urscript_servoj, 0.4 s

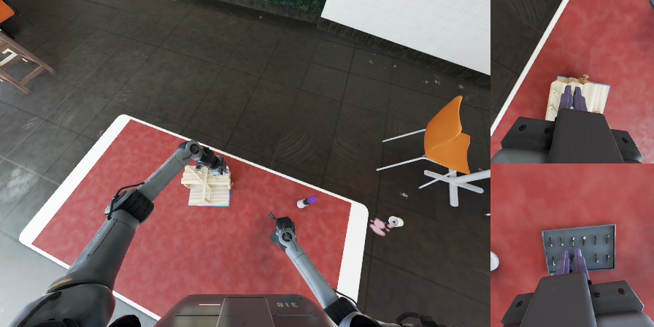R joints -18 9 -26 77 22 -69 131, 195 -227 33, -14 -22 -97, -83 55 0, 10. L joints 41 20 -58 56 -62 -23 11, 505 112 189, 0 -31 -95, -100 0 -1, 6. Torso joints 702. Base. Head 0 69. Camera 216 0 1050, 36 0 -93, 0 -100 0
servoj([-0.3155, 0.1496, -0.4468, 1.3385, 0.3845, -1.1974, 2.2813]) # right
rq_move(228) # right
servoj([0.7192, 0.3535, -1.0203, 0.9776, -1.0874, -0.4044, 0.1962]) # left
rq_move(238) # left
set_torso([0.702])
set_base([0.000, 0.000, 0.0000])
set_head([-0.0011, 1.1997])

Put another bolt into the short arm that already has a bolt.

servoj([-0.2954, 0.1393, -0.4512, 1.2899, 0.3845, -1.1792, 2.2831]) # right
servoj([0.7188, 0.3476, -1.0242, 0.9600, -1.0772, -0.3990, 0.1831]) # left
rq_move(255) # left
set_base([0.000, 0.000, 0.0002])
set_head([0.0008, 1.1994])
